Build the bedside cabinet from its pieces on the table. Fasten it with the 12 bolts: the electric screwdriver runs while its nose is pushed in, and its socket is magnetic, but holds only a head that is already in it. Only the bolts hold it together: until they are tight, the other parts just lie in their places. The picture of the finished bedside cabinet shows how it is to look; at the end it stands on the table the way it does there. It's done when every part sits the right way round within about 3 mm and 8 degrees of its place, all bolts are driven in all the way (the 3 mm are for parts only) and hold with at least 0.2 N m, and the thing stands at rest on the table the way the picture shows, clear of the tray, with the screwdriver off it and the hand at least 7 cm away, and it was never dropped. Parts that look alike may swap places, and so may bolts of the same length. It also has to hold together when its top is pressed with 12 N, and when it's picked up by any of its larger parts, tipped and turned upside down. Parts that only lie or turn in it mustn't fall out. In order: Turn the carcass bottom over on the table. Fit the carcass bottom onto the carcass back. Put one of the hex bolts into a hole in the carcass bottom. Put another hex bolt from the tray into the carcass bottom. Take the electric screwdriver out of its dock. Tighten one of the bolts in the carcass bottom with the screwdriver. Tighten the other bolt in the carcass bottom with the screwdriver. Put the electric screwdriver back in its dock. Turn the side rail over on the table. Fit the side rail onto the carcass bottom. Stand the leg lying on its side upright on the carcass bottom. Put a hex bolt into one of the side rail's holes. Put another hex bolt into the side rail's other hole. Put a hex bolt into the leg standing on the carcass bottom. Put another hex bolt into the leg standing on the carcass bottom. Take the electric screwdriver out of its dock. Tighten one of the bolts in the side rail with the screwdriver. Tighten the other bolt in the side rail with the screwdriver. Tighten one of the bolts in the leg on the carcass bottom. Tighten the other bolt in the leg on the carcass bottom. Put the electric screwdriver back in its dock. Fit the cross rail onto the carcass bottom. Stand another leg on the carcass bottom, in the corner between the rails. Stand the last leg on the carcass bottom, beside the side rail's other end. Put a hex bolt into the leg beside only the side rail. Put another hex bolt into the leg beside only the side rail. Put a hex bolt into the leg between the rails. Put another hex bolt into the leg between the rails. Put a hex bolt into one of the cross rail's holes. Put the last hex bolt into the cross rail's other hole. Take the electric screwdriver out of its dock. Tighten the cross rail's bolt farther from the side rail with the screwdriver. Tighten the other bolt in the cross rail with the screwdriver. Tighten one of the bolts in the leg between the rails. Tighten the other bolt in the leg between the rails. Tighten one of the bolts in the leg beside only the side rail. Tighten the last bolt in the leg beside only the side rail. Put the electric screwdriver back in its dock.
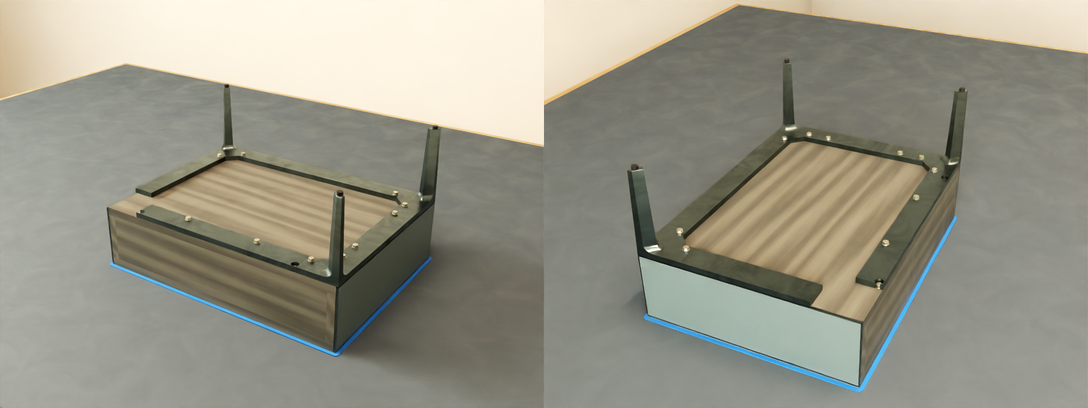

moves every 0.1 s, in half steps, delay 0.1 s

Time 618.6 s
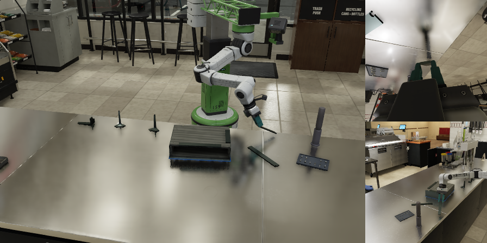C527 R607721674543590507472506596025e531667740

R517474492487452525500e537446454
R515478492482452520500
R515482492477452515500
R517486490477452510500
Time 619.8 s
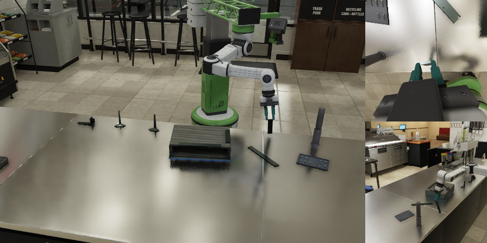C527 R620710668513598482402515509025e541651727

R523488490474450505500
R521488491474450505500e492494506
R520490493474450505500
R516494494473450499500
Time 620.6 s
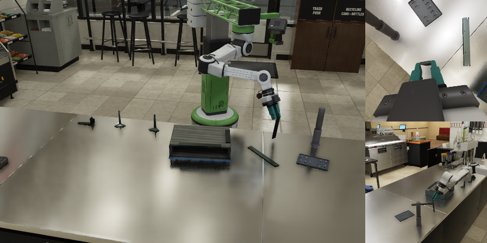C527 R627708665535586462424502435025e534653733

R489510501482452481500
R487508501486458484500
R487508503489466487500
R479510509495480497500
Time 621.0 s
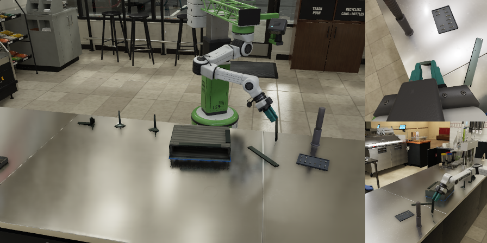C527 R624710665559574468451501413025e527657741

R472510513499490504500
R465512515504496509500e488480513
R460516518507498514500
R453522522510500523500
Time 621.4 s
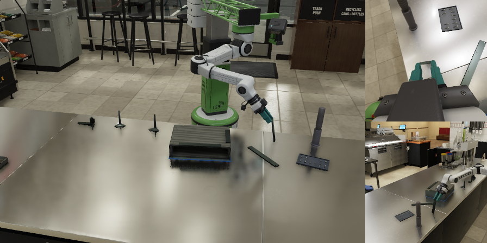C527 R619712667562574473460500408025e524655745

R445528527514500531500
R445538529518500540500
R445546529521500547500e523442467
R447556527523500552500
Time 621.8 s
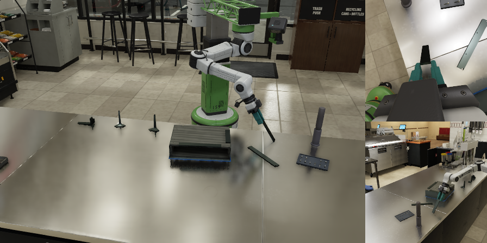C527 R607718672545587480460500408026e523647745

R453562522525500554500
R464562519522500549500
R472556513519500544500
R481546507514500533500e554500452
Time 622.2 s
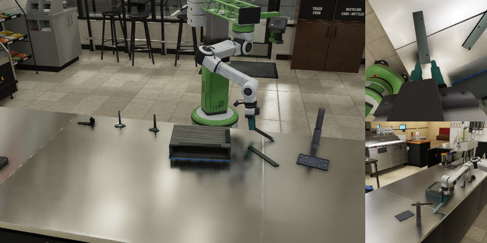C527 R597731677510599496460500408026e533640734

R489536503509500521500
R493528502505500514500
R496524501
R498518499501500502500
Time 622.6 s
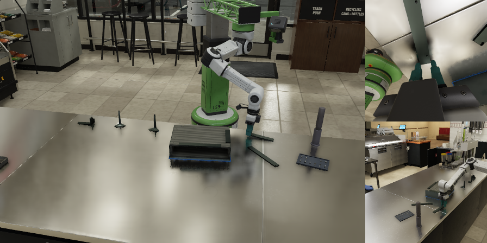C527 R594739678492600504460500408025e541641727

R500514500501500502519
R502510501
R502510501500500500500
hold
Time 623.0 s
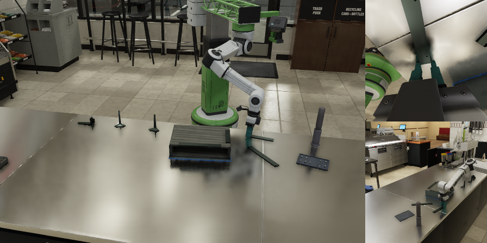C527 R594741678490599504460500408025e542642726

hold
hold
hold
hold
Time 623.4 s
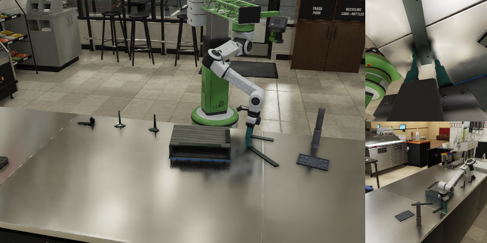C527 R594742679490599504460500408043e542643726

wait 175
R499502498
R499492496
R506478493499500498504
R528464489497500495500
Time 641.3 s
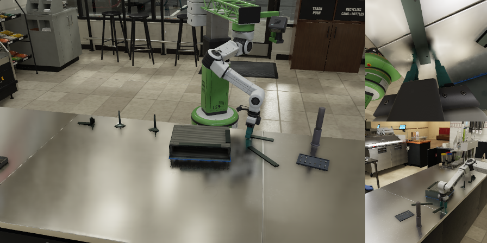C527 R594741678491599504460500408044e542643726

R547458479496500493506
R561454473496500491500
R564456472496500491508e530484481
R554474477496500491500
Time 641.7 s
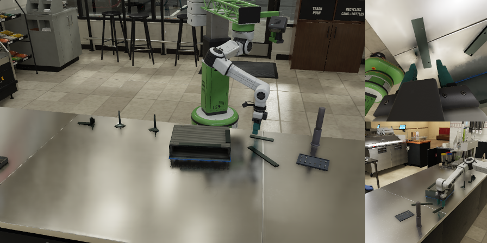C527 R605731673497600501460500408053e545640724

R535496485
R519516493499500498500
R509528498
R501524498
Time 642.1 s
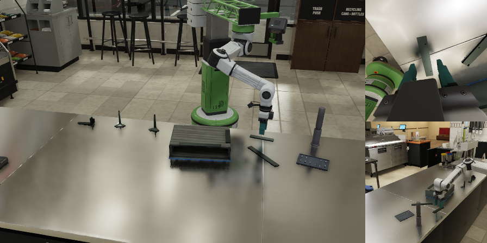C527 R611732671500600500460500408053e549640721

R501514498
R500506500
R500502500
hold
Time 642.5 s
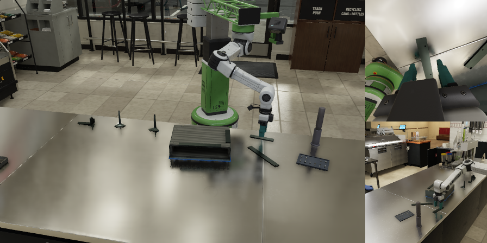C527 R612735670500600500460500408053e550643721

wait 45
R500504500500500500491
R498516499
R498524499500500500488
R499526502
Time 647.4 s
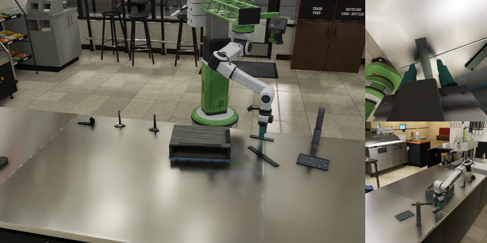C527 R611737670500600500460500408053e550644721

R499522502
R498516499
R498508499
R499504502
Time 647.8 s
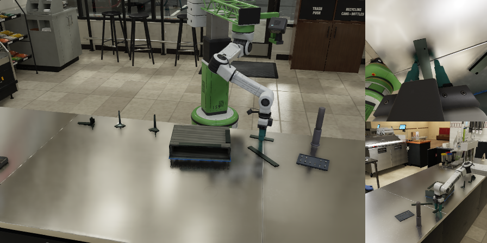C527 R611741670500600500460500408041e550648721

hold
hold
R500498500500500500460
hold
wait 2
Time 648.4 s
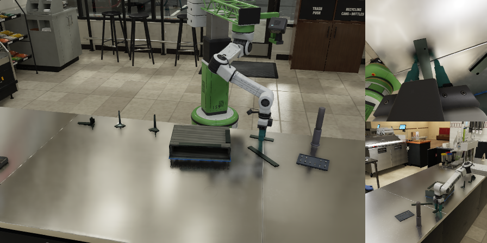C527 R611742670500600500460500408041e550648721

hold
hold
hold
hold
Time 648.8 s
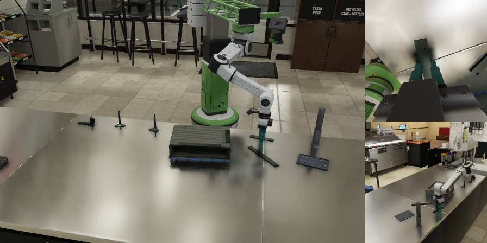C527 R611742670500600500460500408025e550648721

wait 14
R500496500
R500480500
R506464502500496500500
R519460505500480500500e505470495
R536464514500464500500
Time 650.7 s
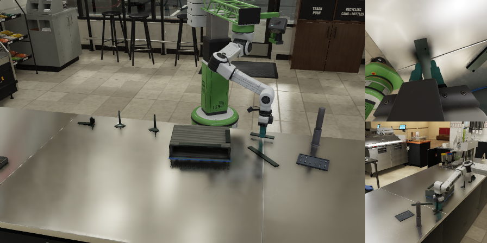C527 R612737671500600499463499407025e550646721

R548472521500450500500
R553476525500442500500
R555478525502438501500e529482485
R555478525502438501500
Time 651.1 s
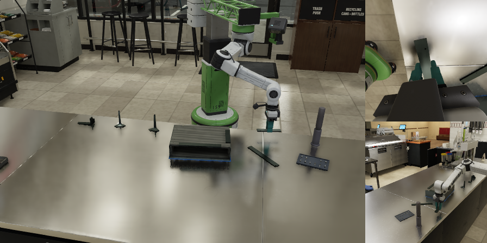C527 R623731675500600499501499400025e554642719

R558480524501438498500
R558482522501440498500e533490486
R559476520500440500500
R560476524500438500500
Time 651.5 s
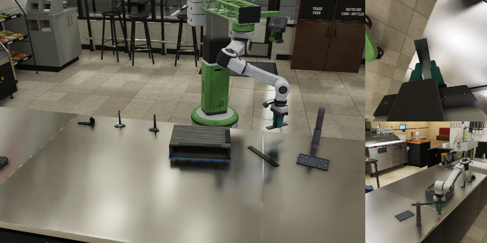C527 R635726680500600500546500411025e561638715

R557478526500438500500
R555480525500438500500e538486490
R556478523500438500500
R556476521500440500500
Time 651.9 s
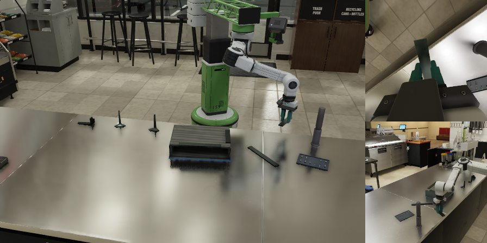C527 R647722686500600500582500442025e569636713

R558474522500440500500e544488489
R560480524500438500500
R562480525501438498500
R560482524501440498500e548494492
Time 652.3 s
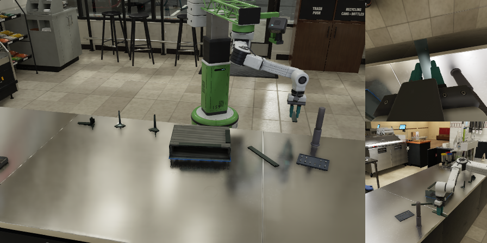C527 R660717691500600500599500485025e579634710

R556480523500442500500
R550480522500446500500
R538486519500458500500
R525488513498470499500
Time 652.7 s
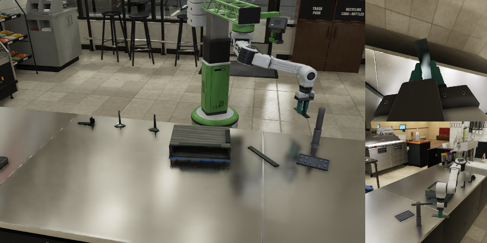C527 R672713695500600500596500527025e589633709

R516492509500480500500
R511494505500488500500
R506496502
hold
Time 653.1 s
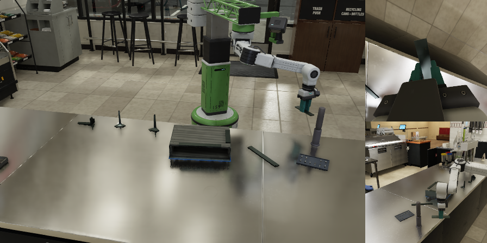C527 R675712697500600500592500540025e592633709

hold
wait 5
B500499499
B501493494
B504483485
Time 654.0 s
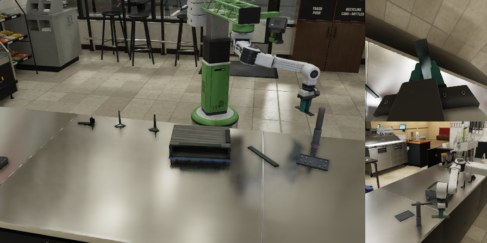C527 R675712697500600500592500539025e592633709

B506473476
B507464468
B507456461
B509448455
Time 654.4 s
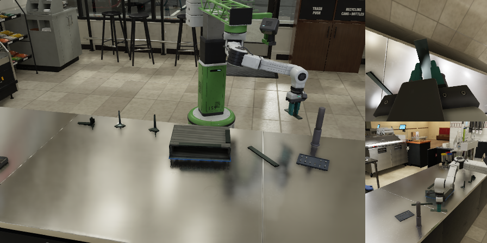C527 R651712684500600500594500533025e569633702

B510442449
B510438446
B510436444
B511436443
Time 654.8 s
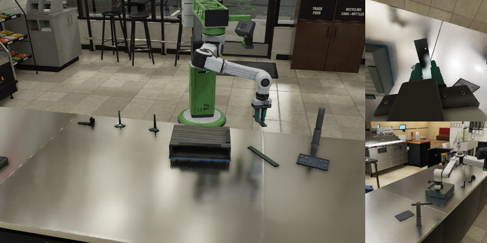C527 R596712664500600500598500518025e518633694

B511438445
B510441448
B509446452
B508453458
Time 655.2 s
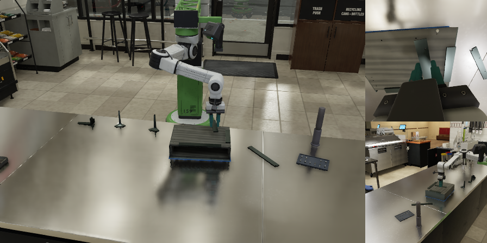C527 R534712652500600500600500501025e462633695

B507461466
B506470474
B504480482
B502491492
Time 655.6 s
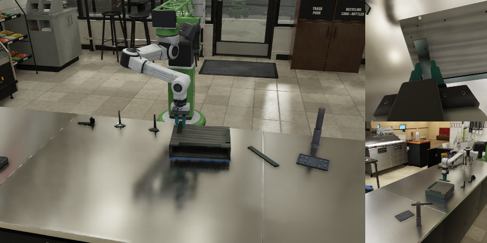C527 R493712650500600500599500490025e426633700

hold
hold
hold
hold
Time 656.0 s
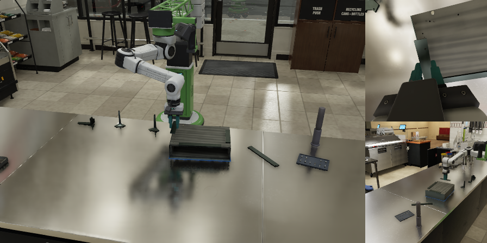C527 R488712650500600500599500489025e422633701

hold
hold
hold
hold
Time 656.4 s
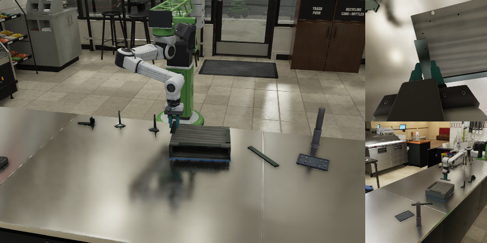C527 R488712650500600500599500489025e422633701

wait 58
R502506501
R506518502500498500500
R506528500500496500500
R502532499
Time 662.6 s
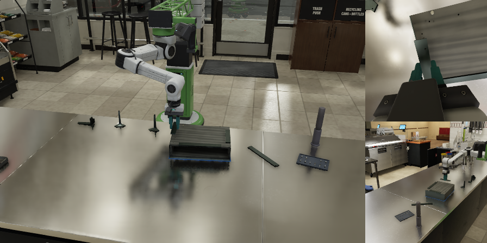C527 R489714650500600500599500489025e422634701

R499528498
R500520500
R500510500
R500502500
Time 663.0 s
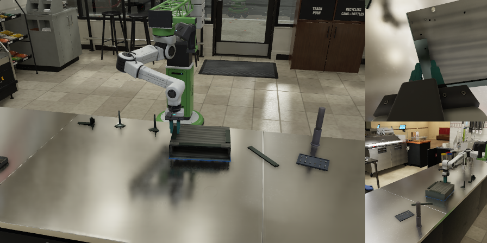C527 R489720649500600500600500490025e423638700

hold
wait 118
R498500501
R493504502
R491506502
